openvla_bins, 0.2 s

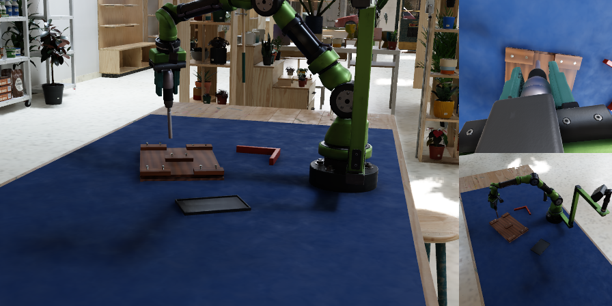R -181 -182 1799, -7 87 49, 90 -15 40, 37. Camera 434, 2 -97 -23

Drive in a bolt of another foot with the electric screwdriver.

122 127 131 125 134 138 0
